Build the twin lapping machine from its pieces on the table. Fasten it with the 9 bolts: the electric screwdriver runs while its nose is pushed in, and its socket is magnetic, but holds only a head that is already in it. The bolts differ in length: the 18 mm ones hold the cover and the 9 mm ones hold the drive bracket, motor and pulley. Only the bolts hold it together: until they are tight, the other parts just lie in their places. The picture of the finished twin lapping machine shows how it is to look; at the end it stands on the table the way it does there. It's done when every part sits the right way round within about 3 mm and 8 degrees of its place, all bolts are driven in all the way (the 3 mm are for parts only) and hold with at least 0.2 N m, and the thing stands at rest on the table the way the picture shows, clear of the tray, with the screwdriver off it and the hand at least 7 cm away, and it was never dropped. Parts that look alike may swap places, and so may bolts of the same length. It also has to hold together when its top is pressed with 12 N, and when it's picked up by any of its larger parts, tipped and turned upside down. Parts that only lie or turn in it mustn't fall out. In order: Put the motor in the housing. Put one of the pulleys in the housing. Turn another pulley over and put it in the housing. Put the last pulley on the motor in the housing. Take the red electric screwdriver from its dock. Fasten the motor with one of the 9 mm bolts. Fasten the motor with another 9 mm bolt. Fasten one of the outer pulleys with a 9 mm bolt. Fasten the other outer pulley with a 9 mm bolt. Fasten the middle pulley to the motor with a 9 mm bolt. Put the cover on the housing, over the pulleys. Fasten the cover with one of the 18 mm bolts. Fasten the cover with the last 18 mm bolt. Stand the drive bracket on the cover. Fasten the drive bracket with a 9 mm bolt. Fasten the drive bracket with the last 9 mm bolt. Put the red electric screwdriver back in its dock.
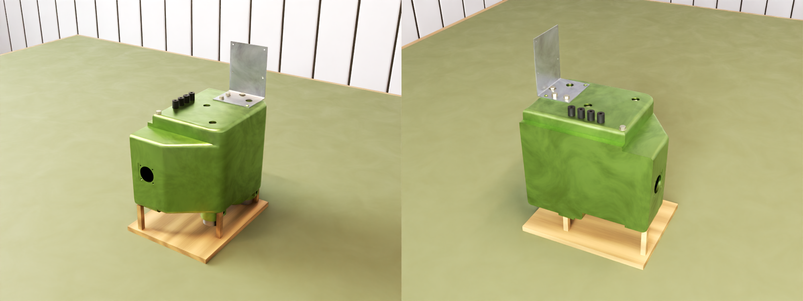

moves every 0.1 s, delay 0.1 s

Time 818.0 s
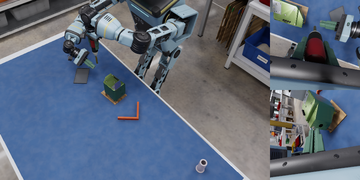C551 R435792532578539452441573465001e417756630 L441746529500600500423501563037e509707497

R504500499484500510500
R504500499484500510500
R505500498484500509500
R505500498484500509500
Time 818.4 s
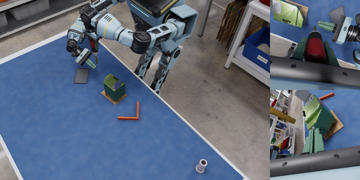C551 R437791531573537442433553449001e417760636 L441746529500600500423501563037e509708497

R505499499484500510500
R504499499484500510500
R505499498484500510500
R505498497484500509500
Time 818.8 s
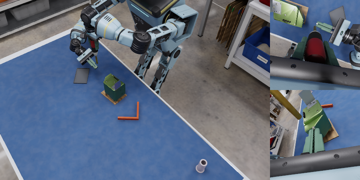C551 R439791530568532434427529439001e419765641 L441746529500600500423501563037e509708497

R504498498485500509500
R504499499487500508500
R503499499491500505500
R502500499495500503500
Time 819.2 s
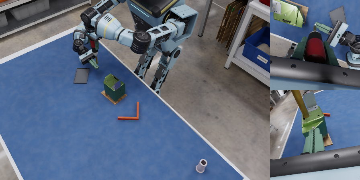C551 R441791530564525428424505435001e422770644 L441746529500600500423501563037e509708497

hold
hold
hold
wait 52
L500501500
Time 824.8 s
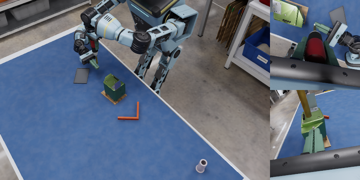C551 R441791529564524427424500435001e423771644 L441746529500600500423501563037e509708497

L500506499
L500511499
L500512499
L500510499
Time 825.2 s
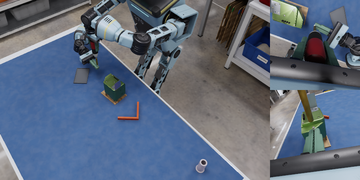C551 R441791529564524427424500435001e423771644 L441750529500600499423501563037e509709496

L501506500
R500499501 L501502500
L501501500
hold
